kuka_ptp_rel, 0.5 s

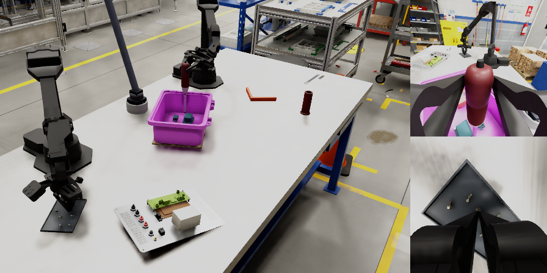R joints -36 5 127 -1 47 63, 310 -655 15, 0 -2 -100, 99 -14 1, 2. L joints 47 -4 121 95 48 68, 242 49 247, -12 -96 -25, -99 12 2, 35. Camera 1162 -1195 852, -47 72 -52, 83 56 3

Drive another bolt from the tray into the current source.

R: GRIP(0.0)
L: PTP_REL {A1 0.15, A2 -0.02, A3 1.56, A4 2.31, A5 -0.07, A6 -3.28}
L: GRIP(24.9)
